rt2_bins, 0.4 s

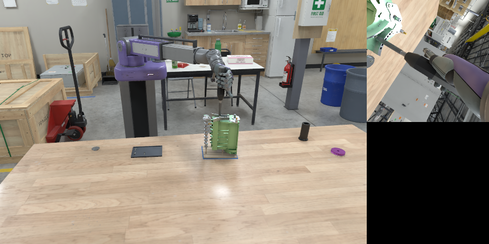R 819 400 337, 74 -61 -30, 61 79 -10, 0, tips 65 96 79, 21 43 88, 5 33 81, -11 30 76, -28 39 72. Base. Camera 1833 150 659, -90 9 -42, 11 99 -1

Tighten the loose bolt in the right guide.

0 128 128 126 128 128 128 255 128 128 128 128 128 128 128 128 128 128 128 128 128 128 128 128 128 128
